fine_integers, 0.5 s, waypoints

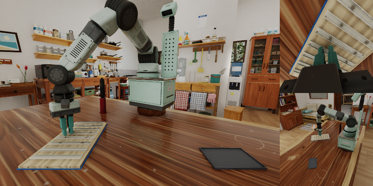R 511 -99 36, -1 0 -100, -98 22 1, 12. Camera 739 405 270, -82 -55 -16, -56 83 1
51059,-9882,3607,19632,-24496,-103,1166

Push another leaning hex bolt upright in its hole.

51632,-9585,2948,19018,-25062,-35,1166
